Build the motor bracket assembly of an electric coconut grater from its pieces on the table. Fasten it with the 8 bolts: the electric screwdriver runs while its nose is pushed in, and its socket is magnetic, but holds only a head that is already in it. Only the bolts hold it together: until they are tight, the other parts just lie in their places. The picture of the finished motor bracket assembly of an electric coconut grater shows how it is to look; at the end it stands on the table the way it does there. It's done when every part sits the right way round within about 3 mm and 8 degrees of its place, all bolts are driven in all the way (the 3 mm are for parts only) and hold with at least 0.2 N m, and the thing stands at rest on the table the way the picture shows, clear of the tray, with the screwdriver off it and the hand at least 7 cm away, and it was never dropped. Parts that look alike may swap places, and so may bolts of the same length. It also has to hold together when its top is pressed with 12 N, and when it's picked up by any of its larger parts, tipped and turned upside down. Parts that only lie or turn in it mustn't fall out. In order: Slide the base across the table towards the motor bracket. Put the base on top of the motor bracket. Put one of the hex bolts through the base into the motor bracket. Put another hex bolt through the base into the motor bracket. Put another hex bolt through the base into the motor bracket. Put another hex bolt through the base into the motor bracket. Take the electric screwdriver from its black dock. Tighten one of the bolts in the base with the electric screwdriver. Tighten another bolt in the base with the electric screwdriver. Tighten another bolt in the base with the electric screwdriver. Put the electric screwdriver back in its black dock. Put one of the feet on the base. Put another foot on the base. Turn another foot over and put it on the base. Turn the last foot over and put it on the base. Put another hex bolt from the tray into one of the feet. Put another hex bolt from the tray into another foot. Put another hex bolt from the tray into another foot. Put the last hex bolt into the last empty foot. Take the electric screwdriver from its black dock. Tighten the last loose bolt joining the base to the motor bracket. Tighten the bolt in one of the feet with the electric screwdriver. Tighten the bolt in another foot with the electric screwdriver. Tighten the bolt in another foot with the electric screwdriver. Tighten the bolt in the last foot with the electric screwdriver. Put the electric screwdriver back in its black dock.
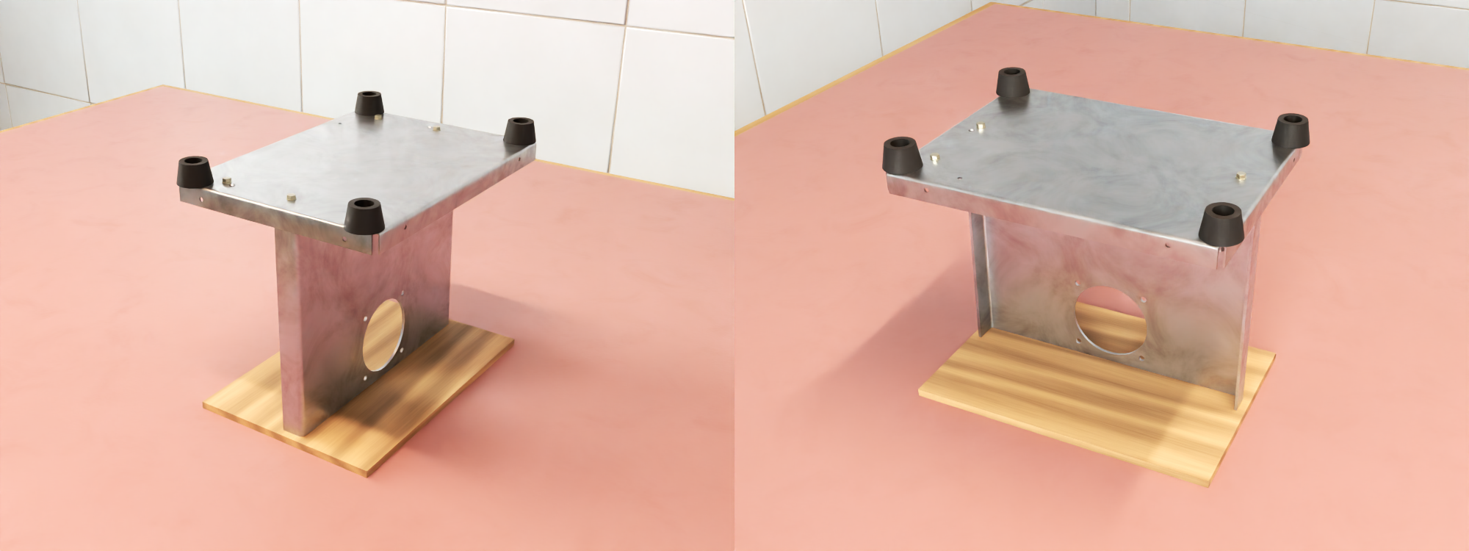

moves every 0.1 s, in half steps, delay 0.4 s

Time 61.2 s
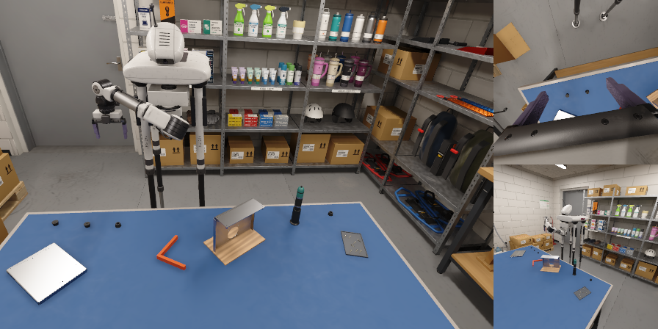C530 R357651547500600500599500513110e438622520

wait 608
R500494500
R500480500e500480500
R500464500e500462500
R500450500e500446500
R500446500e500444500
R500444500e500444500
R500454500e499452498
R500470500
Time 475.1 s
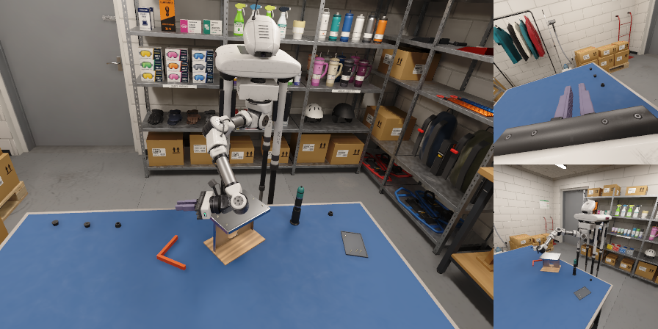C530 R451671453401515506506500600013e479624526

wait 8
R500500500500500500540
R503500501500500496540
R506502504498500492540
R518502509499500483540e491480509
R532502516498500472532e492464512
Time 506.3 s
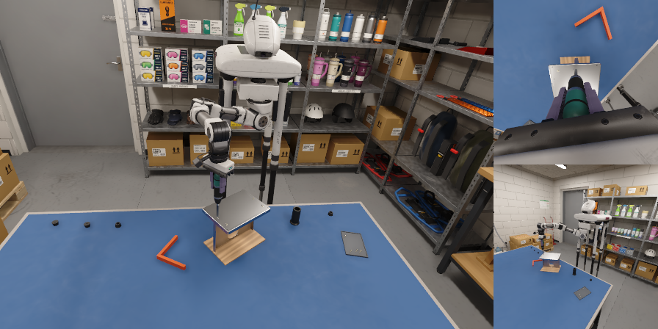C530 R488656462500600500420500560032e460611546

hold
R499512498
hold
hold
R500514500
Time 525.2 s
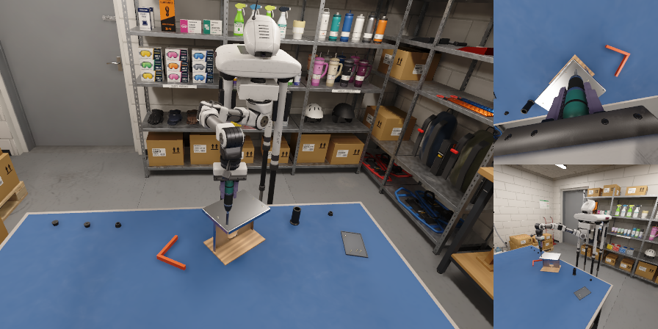C530 R499654451500600500402500481032e471608536

R586502570502454499500
R586506570500456500500
R588508570500458500500
R590510571502458499500
R590514571502458499500
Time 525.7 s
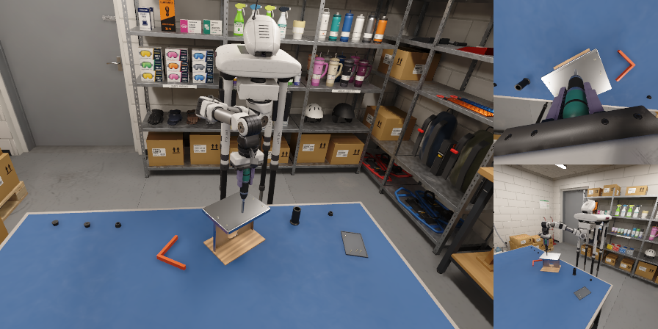C530 R516650465500600501415500447032e468605540

R589518569502460499500
R587522568501460497500
R582526568502460499500
R580528567500460500500
R581532566500458500500
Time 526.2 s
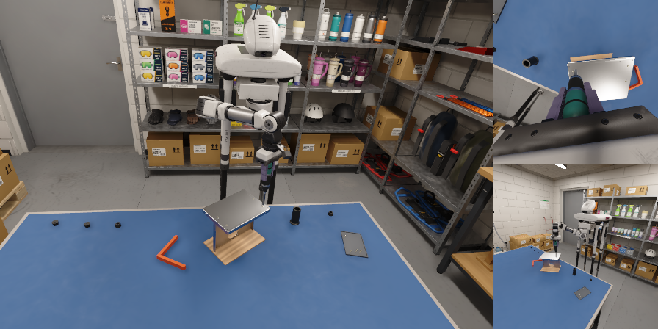C530 R538653483499600500440500420032e470605538

R581534564500458500500
R580540562502458499500
R575546558502458499500
R566556551500460500500
R551564543499464498500
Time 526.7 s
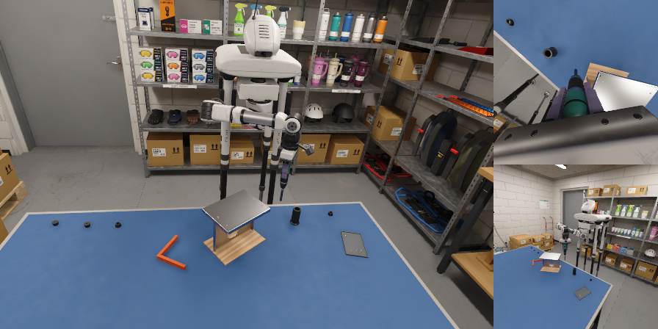C530 R559660499499600500472500404032e477608531

R536564534499470498500
R518552520502478499500
R509532509500486500500
R502514504
hold
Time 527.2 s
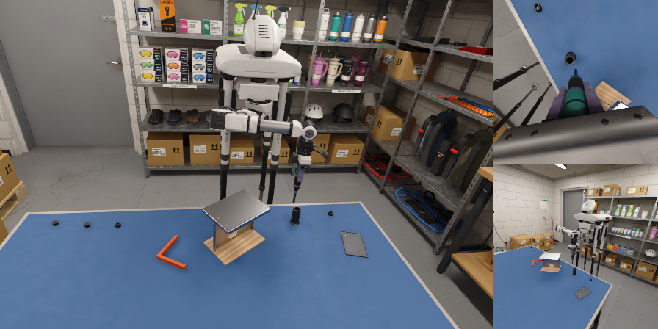C530 R575674512500600500505500400032e486615523

hold
R500498500
hold
hold
hold
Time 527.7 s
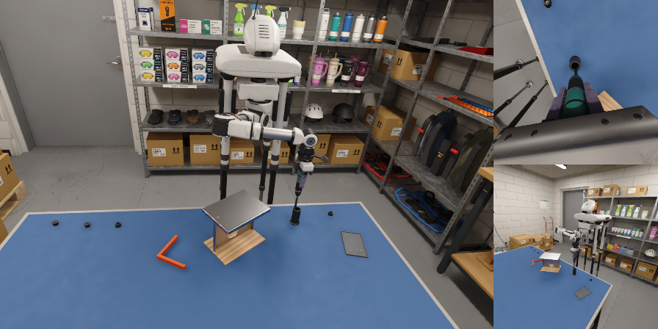C530 R577680514500600500514500401032e487617522

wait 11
R502498499
R509504500
R519512502
R519532502
R512550501
R504566500
R504568500
R503558501
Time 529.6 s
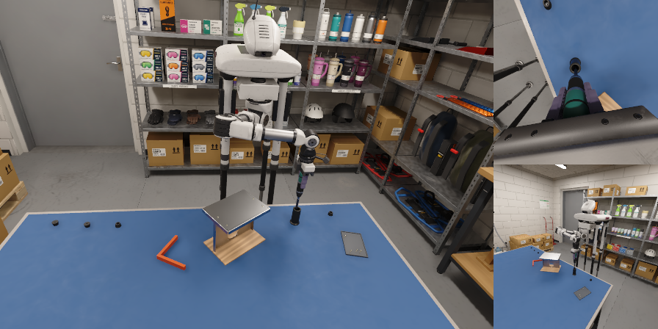C530 R580683514500600500514500401032e490618520

R501544502
R500530500
R500524500
hold
R500512500
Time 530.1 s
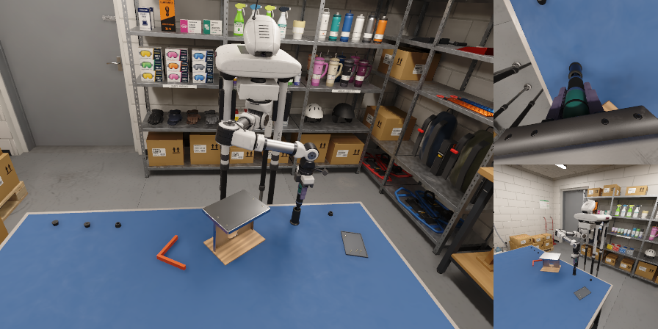C530 R581699514500600500514500401032e492626518

hold
hold
hold
hold
R498510501
R496506502
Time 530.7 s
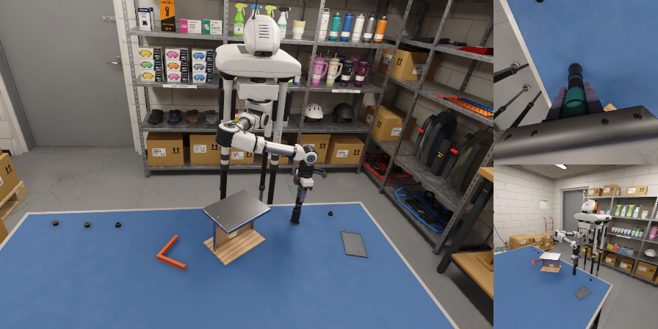C530 R581700514500600500514500401032e492627518

R495502503
hold
hold
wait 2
R500498500
R500500500
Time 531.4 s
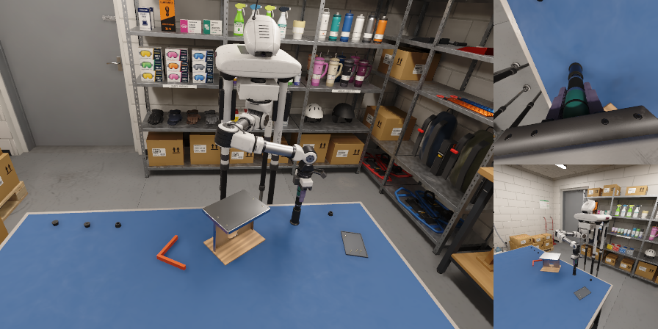C530 R580701514500600500514500401032e491627519

R500502500
R500504500
hold
R500502500
R500502500
hold
R500500500
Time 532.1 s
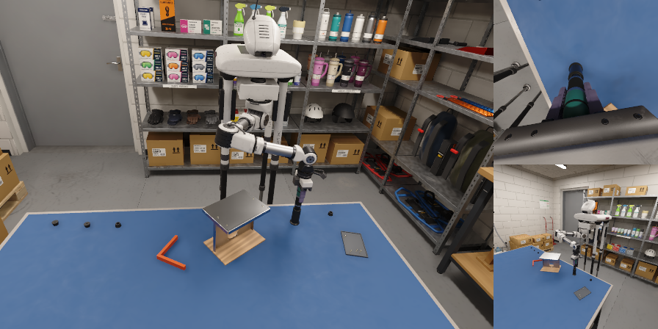C530 R580702514500600500514500401032e491627518

hold
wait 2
Re505476502
hold
R500498500
R500500500
